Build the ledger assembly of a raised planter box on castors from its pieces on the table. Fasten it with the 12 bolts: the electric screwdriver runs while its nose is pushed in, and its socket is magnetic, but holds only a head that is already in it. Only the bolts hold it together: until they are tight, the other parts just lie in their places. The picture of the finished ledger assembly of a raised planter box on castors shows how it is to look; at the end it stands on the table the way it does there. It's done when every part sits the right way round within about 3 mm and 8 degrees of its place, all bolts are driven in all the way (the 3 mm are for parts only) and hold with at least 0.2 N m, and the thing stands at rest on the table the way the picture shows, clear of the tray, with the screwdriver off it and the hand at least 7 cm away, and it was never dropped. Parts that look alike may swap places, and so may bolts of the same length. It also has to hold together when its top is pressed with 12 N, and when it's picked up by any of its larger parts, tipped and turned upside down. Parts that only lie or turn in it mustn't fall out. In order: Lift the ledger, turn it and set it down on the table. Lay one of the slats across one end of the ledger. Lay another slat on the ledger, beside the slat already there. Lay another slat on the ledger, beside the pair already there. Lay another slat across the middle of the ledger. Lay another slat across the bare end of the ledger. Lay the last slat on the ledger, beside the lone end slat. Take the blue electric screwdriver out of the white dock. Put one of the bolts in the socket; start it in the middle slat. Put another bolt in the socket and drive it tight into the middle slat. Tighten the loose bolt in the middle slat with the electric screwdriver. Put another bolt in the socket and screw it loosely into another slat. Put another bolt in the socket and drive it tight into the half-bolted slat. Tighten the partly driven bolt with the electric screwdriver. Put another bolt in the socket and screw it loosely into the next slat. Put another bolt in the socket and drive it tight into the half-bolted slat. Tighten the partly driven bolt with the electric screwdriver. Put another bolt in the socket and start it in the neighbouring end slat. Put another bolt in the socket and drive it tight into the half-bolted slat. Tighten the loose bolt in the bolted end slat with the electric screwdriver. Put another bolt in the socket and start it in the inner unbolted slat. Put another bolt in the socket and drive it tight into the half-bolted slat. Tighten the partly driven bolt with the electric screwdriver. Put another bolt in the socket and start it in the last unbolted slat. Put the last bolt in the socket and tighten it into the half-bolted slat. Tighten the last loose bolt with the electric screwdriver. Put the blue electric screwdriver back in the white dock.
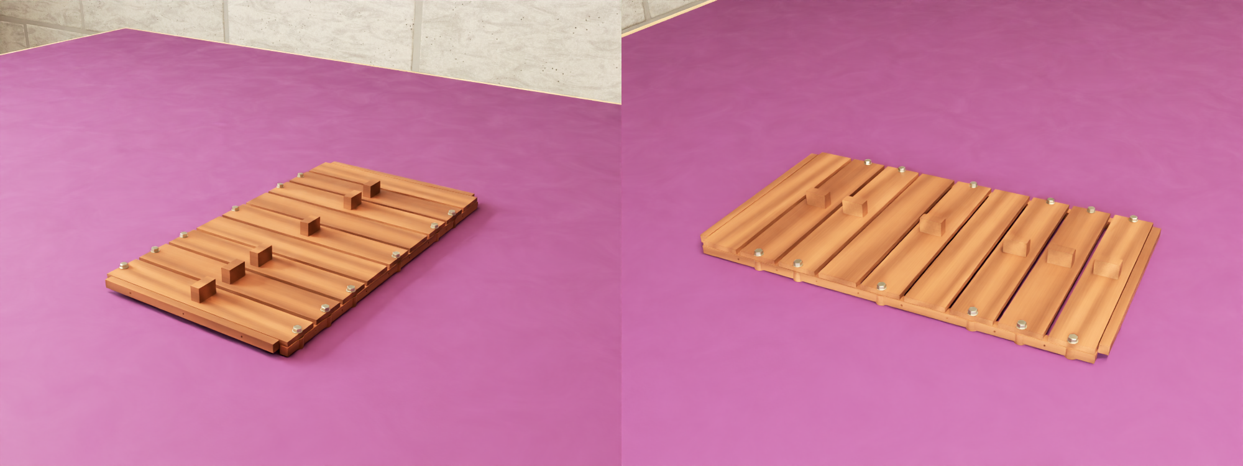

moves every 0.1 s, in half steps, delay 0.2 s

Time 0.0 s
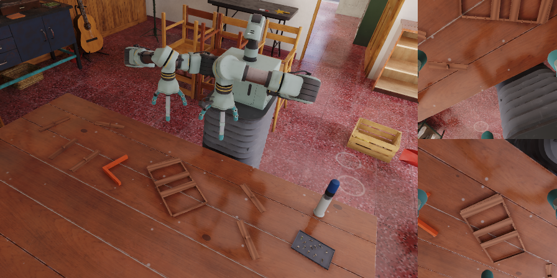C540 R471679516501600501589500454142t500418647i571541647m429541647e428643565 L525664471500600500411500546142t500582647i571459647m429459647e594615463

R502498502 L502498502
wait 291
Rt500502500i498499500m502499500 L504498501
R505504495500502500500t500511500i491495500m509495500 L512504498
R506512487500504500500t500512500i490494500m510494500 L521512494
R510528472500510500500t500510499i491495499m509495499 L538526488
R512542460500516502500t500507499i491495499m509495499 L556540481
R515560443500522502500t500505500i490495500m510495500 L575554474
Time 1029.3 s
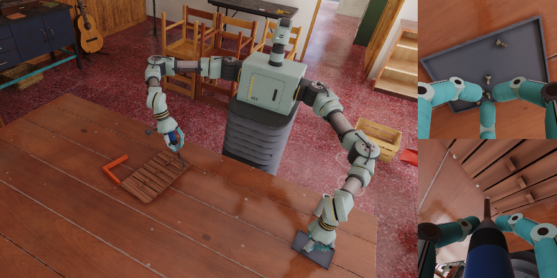C540 R480719495537589473525518595021t500482646i516509646m483508646e451660581 L620743388500600500591500458014t500515632i513492633m488493632e663669443

Rt498519489
Rt498519489
Rt498519489
Rt498519489i473489482
Rt498519490i473489483
Rt498519490
Rt498519490
Rt498519489
Rt498519490
Rt498519490
Rt498519490m527484480
Rt498519489
Rt498519489
Rt498519489
Rt498519489
Rt498519489
Rt498519489
Rt498519489
Rt498519489
Rt498519489
Rt498519489i473488482
Rt498519490
Rt498519490
Rt498519490
Rt498519490
Rt498519490
Rt498519490
Rt498519490m528484480
Rt498519490
Rt498519490
Rt498519489m527483480
Rt498519489
Rt498519490
Rt498519490
Rt498519490
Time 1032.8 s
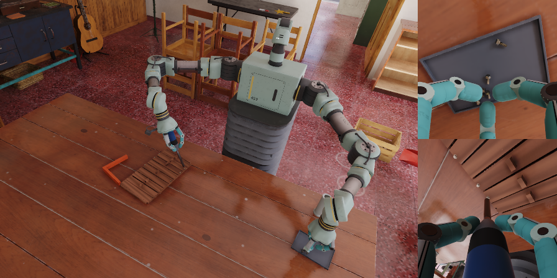C540 R480719495537589474525518595021t500482646i517509646m483508646e451660581 L620743388500600500591500458014t500515632i513492633m488493632e663669443

Rt498519490
Rt498519490
Rt498519490
Rt498519490
Rt498519490
Rt498519490
Rt498519490m528484480
Rt498519490
Rt498519490
Rt498519489m527484480
Rt498519489
Rt498519490
Rt498519490
Rt498519490
Rt498519490
Rt498519490
Rt498519490
Rt498519490
Rt498519490
Rt498519490
Rt498519490
Rt498519490
Rt498519490
Rt498519490
Rt498519490
Rt498519490
Rt498519490
Rt498519490
Rt498519489
Rt498519489
Rt498519490
Rt498519490
Rt498519490
Rt498519490
Rt498519490
Rt498519490
Rt498519490
Rt498519489
Rt498519489
Rt498519490
Rt498519490
Rt498519490
Rt498519490
Rt498519490
Rt498519490
Rt498519490
Rt498519489
Rt498519489
Rt498519490
Rt498519490
Rt498519490
Rt498519490
Rt498519490
Rt498519490
Rt498519490
Rt498519489
Rt498519489
Rt498519490
Rt498519490
Rt498519490
Rt498519490
Rt498519490
Rt498519490
Rt498519489
Rt498519489
Rt498519490m528484480
Rt498519490i473488482
Rt498519490
Rt498519489m527484480
Rt498519489
Rt498519490
Rt498519490m528484480
Rt498519490
Rt498519490
Rt498519489m527484480
Rt498519489
Rt498519490
Rt498519490m528484480 L503500504500516500500
Rt498519490 L503502504500538500500
Rt498519490 L505506505500570500500
Rt498519489 L507510505500596500500
Rt498519489 L507512507500612500500
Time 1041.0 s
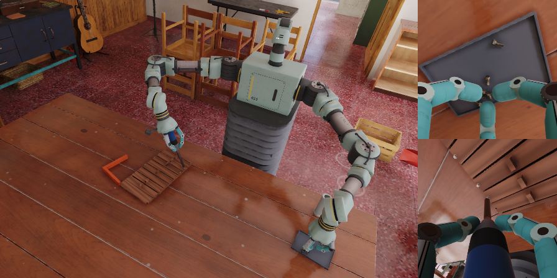C540 R480719495537589474525518595021t500482646i517509646m483508646e451660581 L620743388500600500585500447014t500515632i513492633m488493632e663669443

Rt498519490 L507514507498618500500
Rt498519490 L507516507500598500500
Rt498519490m527484480 L507520505500572500500
Rt498519489 L505520503500540500500
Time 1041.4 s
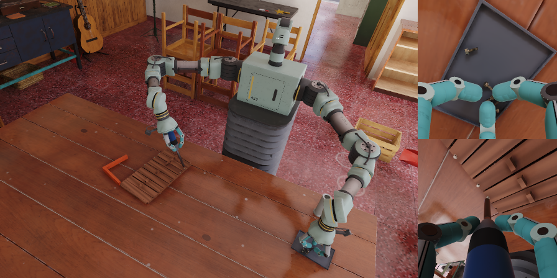C540 R480719495537589474525518595021t500482646i517509646m483508646e451660581 L621746389500600500535500406014t500515632i513492633m488493632e663669443

Rt498519490 L501518504t500498500i498502500m502501500
Rt498519490m528484480 L501510504t500495500i496503500m504502500
Rt498519490 Li496503500
Rt498519490 Lt500499499i498501498m502501499
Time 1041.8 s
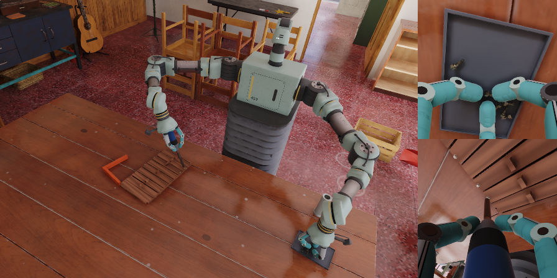C540 R480719495537589474525518595021t500482646i517509646m483508646e451660581 L622750389500600500511500401011t500514632i512493633m488493632e663670443

Rt498519489 Lt500497498i495503497m505503497
Rt498519489 Lt500495497i493504495m507504495
Rt498519490
Rt498519490
